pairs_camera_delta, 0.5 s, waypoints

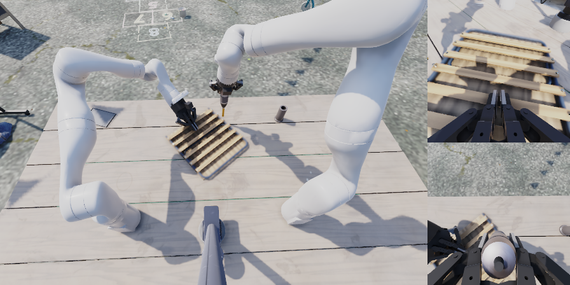R 48 -227 826, -1 10 99, 100 -3 2, 38. L -100 -83 946, 55 78 30, -62 62 -48, 6. Camera 811, 0 -52 -85

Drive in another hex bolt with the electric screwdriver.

R: position x=+0 y=+0 z=-1 grip=-10 | L: position x=-2 y=+2 z=+5 rotation rx=+0.1 ry=-0.6 rz=+0.2 grip=+2
